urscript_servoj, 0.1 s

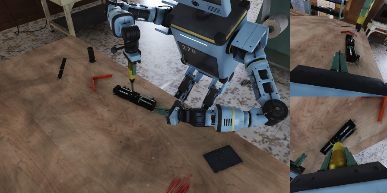R joints 138 36 -98 107 -76 89 90, 479 -146 206, 0 0 -100, -34 -94 0, 35. L joints 83 51 -74 106 124 -24 115, 514 70 90, 24 -92 -30, -97 -25 0, 2. Torso joints 362. Base. Camera 1092 535 879, -53 -50 -68, -70 72 1
servoj([2.4055, 0.6307, -1.7056, 1.8693, -1.3197, 1.5485, 1.5638]) # right
rq_move(174) # right
servoj([1.4510, 0.8857, -1.2837, 1.8563, 2.1727, -0.4192, 2.0148]) # left
rq_move(251) # left
set_torso([0.362])
set_base([0.000, 0.000, 0.0000])

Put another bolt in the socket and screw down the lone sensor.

servoj([2.4072, 0.6289, -1.7040, 1.8681, -1.3201, 1.5488, 1.5657]) # right
rq_move(197) # right
servoj([1.4512, 0.8853, -1.2834, 1.8552, 2.1729, -0.4199, 2.0146]) # left
rq_move(255) # left
